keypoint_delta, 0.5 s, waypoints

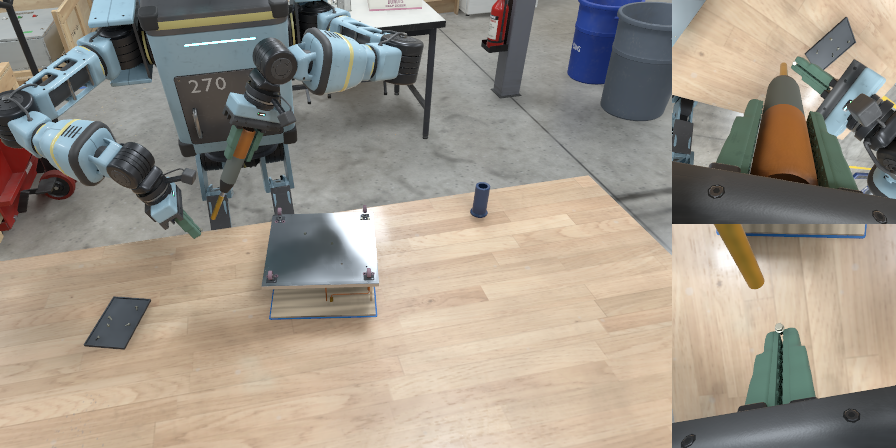R -347 739 924, 40 91 11, 27 0 -96, 2. L -226 567 962, -45 88 -13, -74 -45 -50, 34. Base. Camera 927, -2 62 78, 100 4 0

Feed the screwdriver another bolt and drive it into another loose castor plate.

R502497501501501496499501505 L486509496519511516469482482 B500500500
